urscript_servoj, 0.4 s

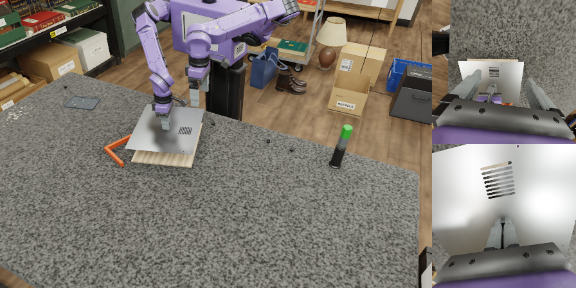R joints 109 -19 43 55 -18 -74 138, 534 104 94, 1 0 -100, 91 42 1, 8. L joints 145 40 38 95 -23 -95 -14, 520 265 287, 0 0 -100, 97 26 0, 94. Torso joints 709. Base. Camera 1345 838 919, -65 -40 -65, -53 85 1
servoj([1.9071, -0.3359, 0.7429, 0.9544, -0.3148, -1.3002, 2.4170]) # right
rq_move(234) # right
servoj([2.5231, 0.7064, 0.6594, 1.6541, -0.4069, -1.6549, -0.2514]) # left
rq_move(0) # left
set_torso([0.709])
set_base([0.000, 0.000, 0.0000])

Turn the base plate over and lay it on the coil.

servoj([1.9072, -0.3365, 0.7385, 0.9626, -0.3183, -1.2881, 2.4165]) # right
rq_move(255) # right
servoj([2.5251, 0.7074, 0.6590, 1.6569, -0.4076, -1.6545, -0.2501]) # left
set_base([0.000, 0.000, -0.0001])
